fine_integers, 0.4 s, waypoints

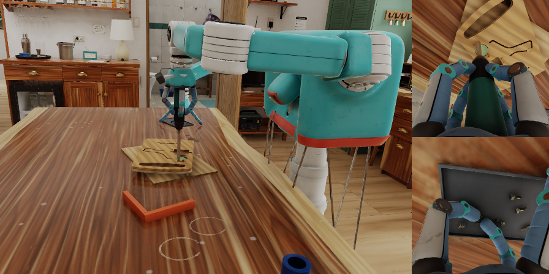R 402 -511 761, 0 0 -100, -9 -100 0, 6, tips 0 -10 110, 96 0 109, 0 10 110, -92 0 112. L 435 28 948, 1 -5 -100, 100 8 0, 21, tips 0 17 122, 17 0 122, 0 -17 122, -18 0 122. Base. Camera 477 953 1166, -12 -95 -30, -99 12 5
40244,-51061,76141,31348,-1403,-46,622,0,-978,11042,9617,0,10858,0,985,11040,-9192,0,11227,43546,2805,94837,21098,22766,-491,2055,0,1738,12224,1706,0,12223,0,-1657,12224,-1759,0,12229,0,0,0

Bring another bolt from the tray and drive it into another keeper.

40221,-51118,75931,31345,-1405,-68,0,0,-365,11155,9556,0,10912,0,417,11162,-9555,0,10907,43564,2765,94928,21100,22767,-489,553,200,-562,10728,-1893,-400,9423,800,2043,9226,1842,-300,9029,16,0,4
